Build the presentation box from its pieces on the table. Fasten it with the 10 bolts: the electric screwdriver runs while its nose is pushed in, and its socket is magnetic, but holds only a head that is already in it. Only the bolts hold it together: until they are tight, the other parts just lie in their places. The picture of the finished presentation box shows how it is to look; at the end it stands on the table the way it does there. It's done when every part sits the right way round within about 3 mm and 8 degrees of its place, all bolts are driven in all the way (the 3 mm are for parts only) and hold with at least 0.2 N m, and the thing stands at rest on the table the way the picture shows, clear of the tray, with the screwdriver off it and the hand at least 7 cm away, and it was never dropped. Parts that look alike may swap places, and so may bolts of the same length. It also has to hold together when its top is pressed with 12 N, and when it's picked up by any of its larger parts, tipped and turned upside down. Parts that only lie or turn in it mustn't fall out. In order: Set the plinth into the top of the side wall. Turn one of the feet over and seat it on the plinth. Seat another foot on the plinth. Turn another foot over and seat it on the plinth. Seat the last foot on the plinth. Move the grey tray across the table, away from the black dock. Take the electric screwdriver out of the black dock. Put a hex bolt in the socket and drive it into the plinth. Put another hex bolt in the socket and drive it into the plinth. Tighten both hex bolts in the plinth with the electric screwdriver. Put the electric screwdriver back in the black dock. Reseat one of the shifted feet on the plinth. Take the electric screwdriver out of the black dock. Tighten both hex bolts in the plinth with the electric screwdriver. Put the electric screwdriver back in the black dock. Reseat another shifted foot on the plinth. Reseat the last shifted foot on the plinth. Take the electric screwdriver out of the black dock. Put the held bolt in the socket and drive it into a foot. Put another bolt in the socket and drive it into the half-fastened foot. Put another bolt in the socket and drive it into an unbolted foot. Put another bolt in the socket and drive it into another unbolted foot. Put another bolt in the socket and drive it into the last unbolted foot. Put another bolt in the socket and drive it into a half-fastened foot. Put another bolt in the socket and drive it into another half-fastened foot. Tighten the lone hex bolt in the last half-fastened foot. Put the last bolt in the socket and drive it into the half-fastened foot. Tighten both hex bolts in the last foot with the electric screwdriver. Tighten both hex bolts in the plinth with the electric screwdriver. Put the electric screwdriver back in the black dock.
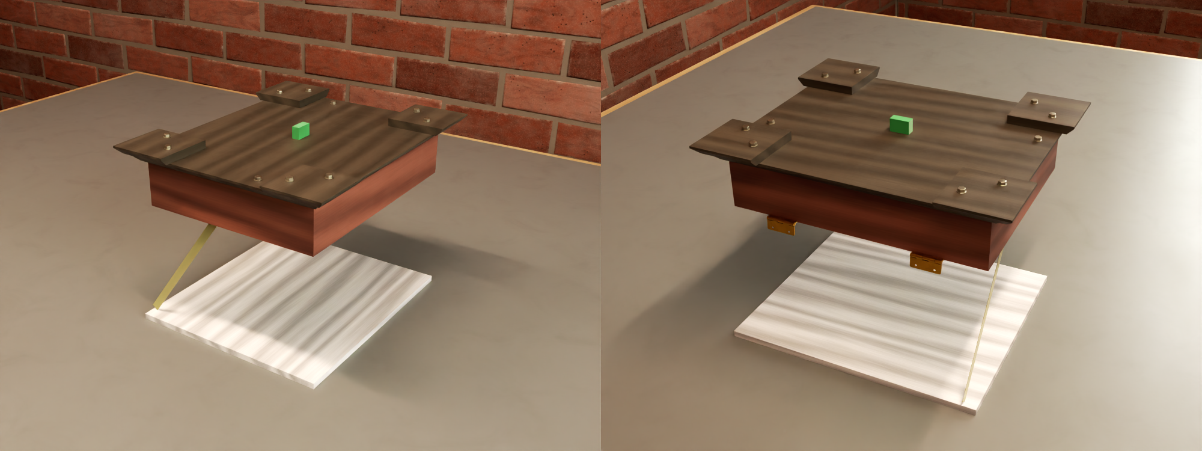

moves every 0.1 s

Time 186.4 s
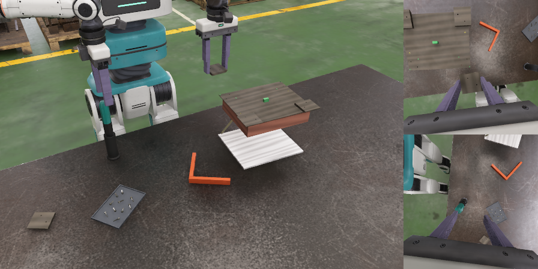C537 R428638477500600500547500412078e352568476 L512637522499600501413500451058e549551584

L503504496500482500500
L503505494500477500500
L504507493500474499500
L504507493500474499500e500504495
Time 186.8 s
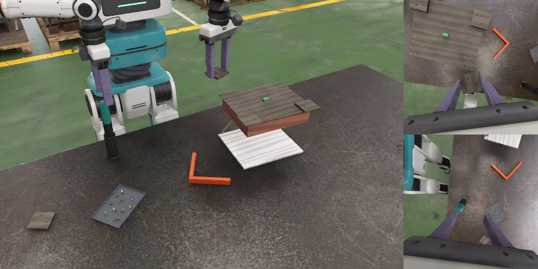C537 R428638477500600500547500412078e352568476 L513639520500600501434500424058e548551582

L505506494500474500500
L505506494500473500500
L504506493500473500500
R500500500 L505507493500474500500e501504495
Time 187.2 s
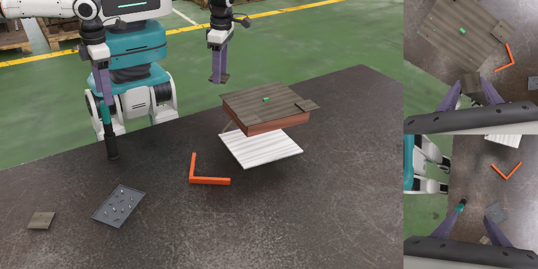C537 R428638477500600500547500412078e352568476 L515642517500600501470501404058e548552580

L505507493499474500500e504510496
L505507493499473500500
L505507494500473500500
L505508494500475500500
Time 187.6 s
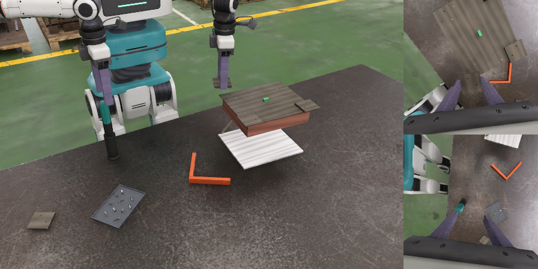C537 R428638478500600500547500412078e352568476 L518645514500600500511500401058e549555578

L504510495500478500500
L503514497500483500500e502509495
L501516499500489500500e505515496
L500514499500494500500
